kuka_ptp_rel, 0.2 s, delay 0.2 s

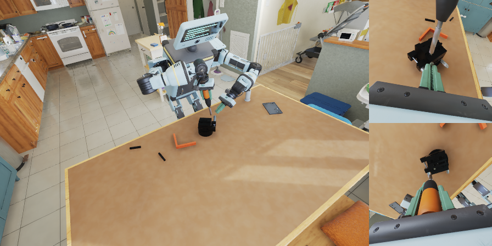R joints 133 38 -84 105 107 -91 116, 482 -131 1032, 1 18 -98, -74 -66 -13, 36. L joints 99 32 -81 104 99 -42 148, 480 -49 890, -2 -82 -57, -100 2 0, 3. Torso joints 374. Base. Camera 1266 -673 1617, -70 33 -63, 50 86 -11

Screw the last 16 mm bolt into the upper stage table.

R: PTP_REL {A1 -3.13, A2 1.90, A3 3.20, A4 0.23, A5 0.50, A6 2.02, A7 -13.93}
R: GRIP(26.0)
L: PTP_REL {A1 -0.36, A2 -0.07, A3 -0.13, A4 -0.27, A5 0.08, A6 0.14, A7 -0.37}
L: GRIP(0.3)
SET_torso({t1 2.3})
